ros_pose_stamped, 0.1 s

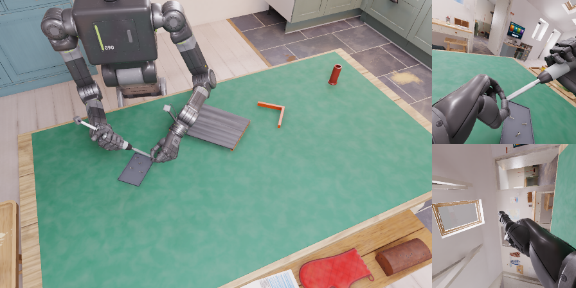R 467 -5 1038, 18 68 72, 98 -16 -9, 0, tips 65 95 80, 22 47 77, 5 45 76, -11 42 74, -29 46 75. L 459 82 850, 11 -82 -55, -99 -7 -10, 0, tips 19 -41 106, 19 -53 107, 7 -45 63, -10 -43 56, -22 -42 51. Base. Camera 1240 222 1826, -64 10 -76, 14 99 1
right_pose: {position: {x: 0.4672, y: -0.0046, z: 1.0383}, orientation: {x: -0.312, y: -0.211, z: -0.695, w: 0.612}}
right_gripper: {position: 0.0000}
right_thumb: {thumb_x: 0.0648, thumb_y: 0.0952, thumb_z: 0.0797}
right_index: {index_x: 0.0221, index_y: 0.0470, index_z: 0.0766}
right_middle: {middle_x: 0.0049, middle_y: 0.0452, middle_z: 0.0755}
right_ring: {ring_x: -0.0115, ring_y: 0.0423, ring_z: 0.0738}
right_little: {little_x: -0.0289, little_y: 0.0460, little_z: 0.0754}
left_pose: {position: {x: 0.4587, y: 0.0822, z: 0.8503}, orientation: {x: 0.629, y: -0.617, z: 0.373, w: 0.288}}
left_gripper: {position: 0.0000}
left_thumb: {thumb_x: 0.0195, thumb_y: -0.0408, thumb_z: 0.1061}
left_index: {index_x: 0.0195, index_y: -0.0528, index_z: 0.1072}
left_middle: {middle_x: 0.0065, middle_y: -0.0447, middle_z: 0.0629}
left_ring: {ring_x: -0.0101, ring_y: -0.0427, ring_z: 0.0557}
left_little: {little_x: -0.0218, little_y: -0.0418, little_z: 0.0506}
base: {forward: 0.0000, left: 0.0000, turn_left: 0.000}

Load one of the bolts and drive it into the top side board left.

right_pose: {position: {x: 0.4670, y: -0.0043, z: 1.0388}, orientation: {x: -0.313, y: -0.209, z: -0.694, w: 0.613}}
right_thumb: {thumb_x: 0.0642, thumb_y: 0.0954, thumb_z: 0.0797}
right_index: {index_x: 0.0223, index_y: 0.0475, index_z: 0.0738}
right_middle: {middle_x: 0.0049, middle_y: 0.0466, middle_z: 0.0727}
right_ring: {ring_x: -0.0115, ring_y: 0.0425, ring_z: 0.0709}
right_little: {little_x: -0.0289, little_y: 0.0459, little_z: 0.0749}
left_pose: {position: {x: 0.4588, y: 0.0821, z: 0.8505}, orientation: {x: 0.630, y: -0.617, z: 0.373, w: 0.289}}
left_gripper: {position: 0.0001}
left_thumb: {thumb_x: 0.0195, thumb_y: -0.0468, thumb_z: 0.1021}
left_index: {index_x: 0.0205, index_y: -0.0468, index_z: 0.1032}
left_ring: {ring_x: -0.0103, ring_y: -0.0436, ring_z: 0.0556}
left_little: {little_x: -0.0221, little_y: -0.0418, little_z: 0.0506}
base: {forward: 0.0000, left: -0.0001, turn_left: 0.000}
